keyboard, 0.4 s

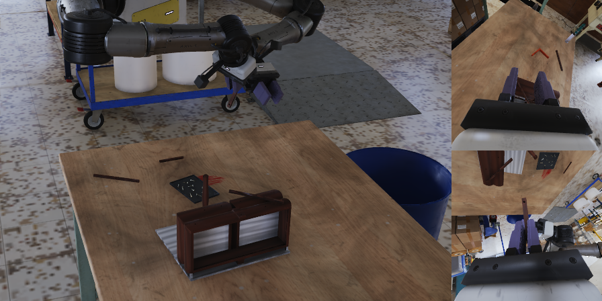R 40 657 1613, 8 86 50, -78 -26 57, 8. L 138 740 1726, 45 46 -76, -81 -15 -57, 32. Base. Camera 1174, 1 46 89, 100 -2 0

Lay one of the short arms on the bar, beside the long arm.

R> d55 r31 w39 i6 q25 l8 x8 L> a4 r72 w25 k15 e9 l15
